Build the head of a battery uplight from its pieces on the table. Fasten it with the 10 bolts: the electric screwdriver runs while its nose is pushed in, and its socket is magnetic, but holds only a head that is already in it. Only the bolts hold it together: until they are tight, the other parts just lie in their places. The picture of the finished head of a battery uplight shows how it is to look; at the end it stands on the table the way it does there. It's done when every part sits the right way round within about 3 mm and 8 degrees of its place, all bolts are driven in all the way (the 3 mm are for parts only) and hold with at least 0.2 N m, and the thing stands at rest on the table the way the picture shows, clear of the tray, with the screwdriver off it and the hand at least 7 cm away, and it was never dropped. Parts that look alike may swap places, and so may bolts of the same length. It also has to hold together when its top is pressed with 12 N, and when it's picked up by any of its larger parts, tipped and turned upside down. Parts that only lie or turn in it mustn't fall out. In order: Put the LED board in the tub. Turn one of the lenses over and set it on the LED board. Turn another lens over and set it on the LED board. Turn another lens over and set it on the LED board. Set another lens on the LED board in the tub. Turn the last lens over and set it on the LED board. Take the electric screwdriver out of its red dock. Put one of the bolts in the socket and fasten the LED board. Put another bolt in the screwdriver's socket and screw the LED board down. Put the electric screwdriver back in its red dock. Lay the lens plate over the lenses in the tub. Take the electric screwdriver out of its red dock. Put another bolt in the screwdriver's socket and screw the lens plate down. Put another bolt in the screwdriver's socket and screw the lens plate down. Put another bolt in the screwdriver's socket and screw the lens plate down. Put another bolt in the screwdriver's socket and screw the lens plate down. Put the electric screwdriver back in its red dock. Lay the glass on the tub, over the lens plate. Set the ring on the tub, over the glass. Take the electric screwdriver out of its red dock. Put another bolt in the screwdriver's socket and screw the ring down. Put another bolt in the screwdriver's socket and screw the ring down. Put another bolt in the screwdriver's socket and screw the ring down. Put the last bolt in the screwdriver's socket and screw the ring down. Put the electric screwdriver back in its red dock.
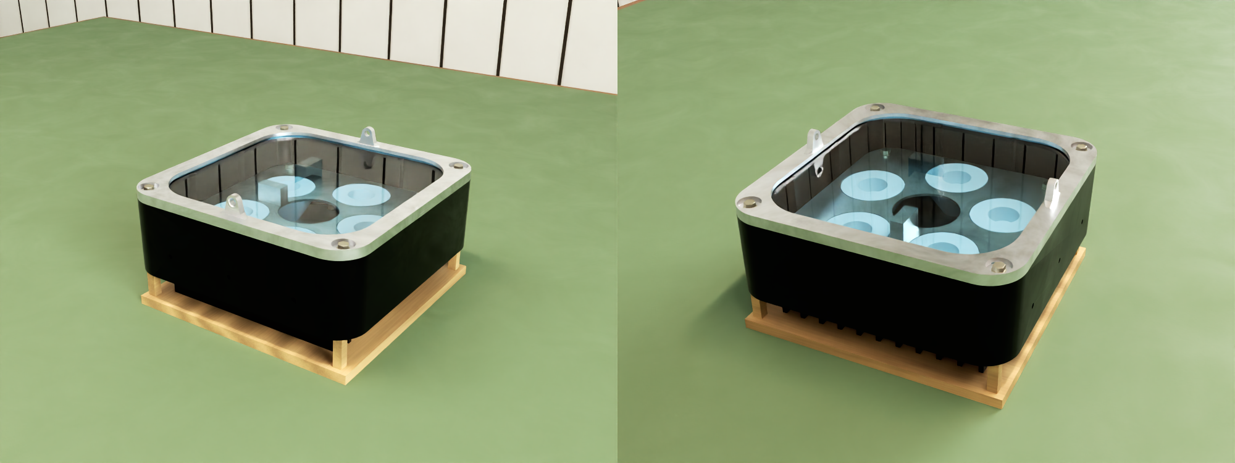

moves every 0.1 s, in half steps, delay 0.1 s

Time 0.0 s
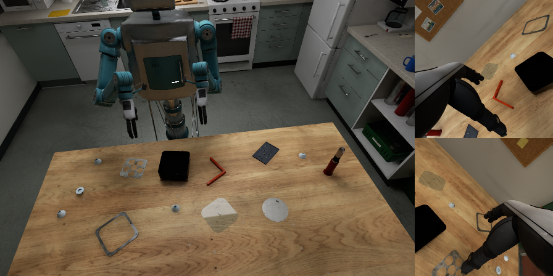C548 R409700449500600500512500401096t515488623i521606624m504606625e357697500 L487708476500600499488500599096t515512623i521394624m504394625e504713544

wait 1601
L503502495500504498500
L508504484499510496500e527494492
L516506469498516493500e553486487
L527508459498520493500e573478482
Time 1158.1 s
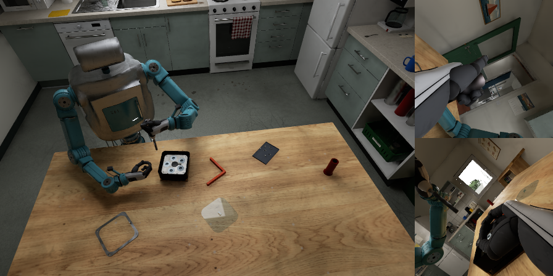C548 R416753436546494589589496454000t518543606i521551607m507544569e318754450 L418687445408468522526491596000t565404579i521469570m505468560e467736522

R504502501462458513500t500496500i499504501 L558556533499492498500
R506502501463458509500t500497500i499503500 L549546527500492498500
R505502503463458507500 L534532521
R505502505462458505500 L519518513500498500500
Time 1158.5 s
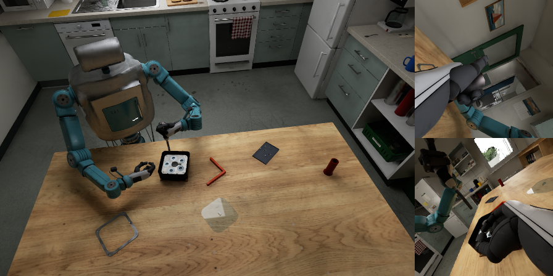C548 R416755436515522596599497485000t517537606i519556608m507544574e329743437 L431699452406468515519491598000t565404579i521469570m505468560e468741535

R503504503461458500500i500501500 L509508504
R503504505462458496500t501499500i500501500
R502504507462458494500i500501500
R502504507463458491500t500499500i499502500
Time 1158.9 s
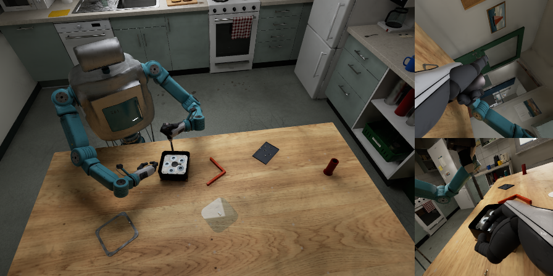C548 R415756437486549586598499517000t517536606i519558608m507544574e342731431 L434702453406467514518491598000t565404579i521469570m505468560e468742537

R502504507464456489500i500501500
R502504509464456487500t500498500i500501500
R500504508465458483500i500501500
R498506510468458479500
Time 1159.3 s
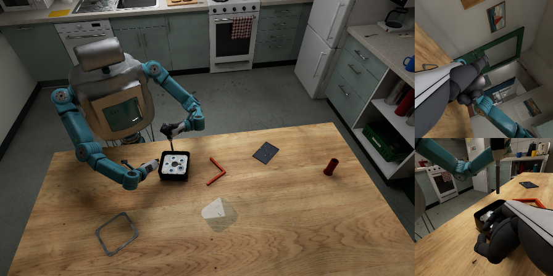C548 R415758437466571562588500548002t518535606i518559608m507544574e352723431 L434702453406467514518491598000t565404579i521469570m505468560e468741537

R498506510469458477500e502484492
R498506508472456474500t500499500i500501500
R494506507474456473500
R494510509478458472500t500499500i500501500e484502490
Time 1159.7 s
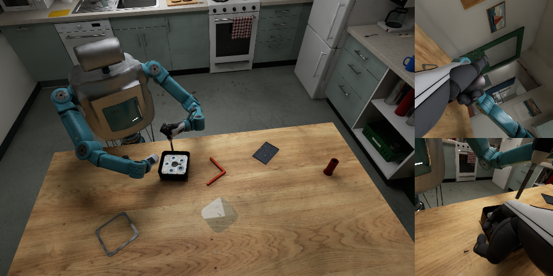C548 R415760438465588531568501574004t518533606i518560608m507544574e353720430 L433702453406468514518491598000t565404579i521469570m505468560e468741537

R494514509482462473500
R491528510485470478500
R491550512491480485500
R489564512496488491500
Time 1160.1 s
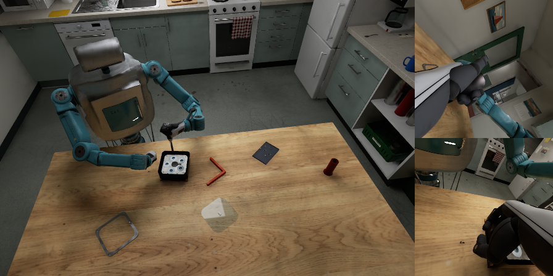C548 R414764439478597508545503589005t518533606i518561608m507544574e349722428 L433702453406468514518491598000t565404579i521469570m505468560e468742537

R489564510
R490552506
R493534504
R498518501
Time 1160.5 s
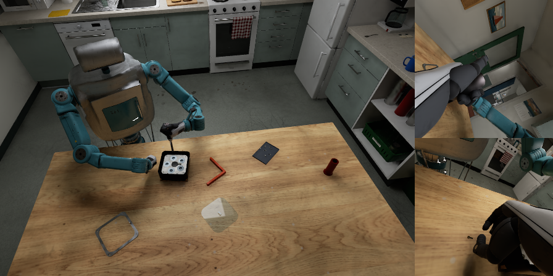C548 R412777440481598505540503592005t518533606i518561608m507544574e346728431 L433702453406468514518491598000t565404579i521469570m505468560e468741537

hold
hold
hold
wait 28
R498504501
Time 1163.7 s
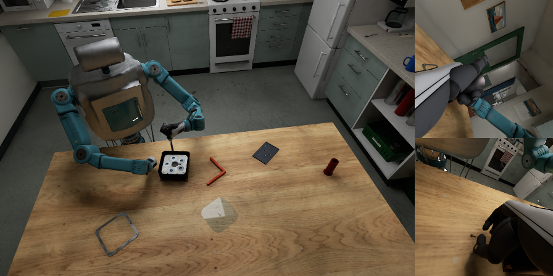C548 R412780441481598505540503592005t518533606i518561608m507544574e346729431 L433702453406468514518491598000t565404579i521469570m505468560e468741537

R496508501
R491516502
R489522501
R491524502
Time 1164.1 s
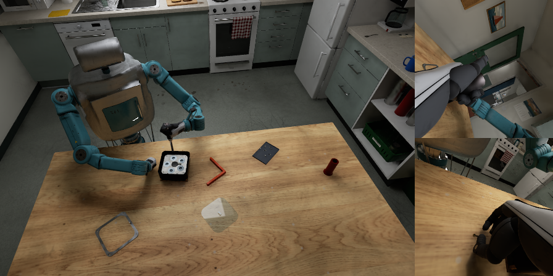C548 R410782441481598505540503592005t518533606i518561608m507544574e345730431 L433702453406468514518491598000t565404579i521469570m505468560e468741537

R496520501500502500500
R498514501
R500510500
hold
